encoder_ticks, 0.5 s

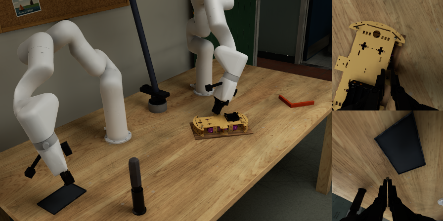R joints 50 -32 -110 121 -20 56 65, 285 -729 108, 15 22 -97, -91 41 -5, 2. L joints 109 2 -75 146 48 39 59, 345 61 80, -18 -41 -89, -91 41 -1, 11. Camera 1227 -1187 815, -63 64 -44, 73 68 -6
2612,1680,794,3423,1817,2688,2786,2,3287,2068,1191,3710,2600,2495,2721,11

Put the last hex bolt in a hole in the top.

2352,1691,1122,3573,1849,2683,2629,0,3275,1995,1202,3687,2476,2496,2821,16
